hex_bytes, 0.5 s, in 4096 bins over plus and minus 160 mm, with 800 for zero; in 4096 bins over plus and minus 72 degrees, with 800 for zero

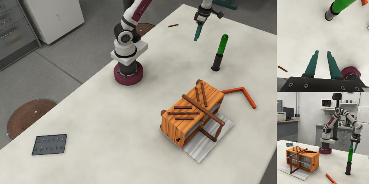R 284 763 998, -11 99 -6, -45 -10 -88, 30. Camera 921, -5 78 63, 100 6 0

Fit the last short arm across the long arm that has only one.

56B32F8ED7FC831658A0C
